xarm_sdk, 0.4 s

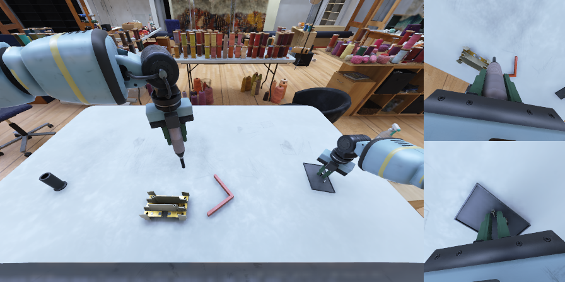R 532 -524 18, 0 1 -100, -76 -65 0, 13. L 487 109 297, 0 0 -100, 32 -95 0, 36. Base. Head 0 45. Camera 171 0 604, 71 0 -71, 0 -100 0
right.set_servo_cartesian([532.5, -523.6, 18.4, -179.8, 0.2, -49.3])
right.set_gripper_position(97)
left.set_servo_cartesian([487.2, 108.9, 296.5, -179.8, -0.1, 18.7])
left.set_gripper_position(279)
base.move(0.0, 0.0, 0.0)
head.move(0.0, 45.1)

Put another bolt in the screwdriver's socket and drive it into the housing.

right.set_servo_cartesian([531.5, -523.5, 14.4, -179.9, 0.1, -49.3])
left.set_servo_cartesian([486.9, 108.8, 297.9, -179.8, -0.1, 18.7])
left.set_gripper_position(2)
base.move(0.0, 0.1, 0.0)
head.move(-0.1, 45.1)
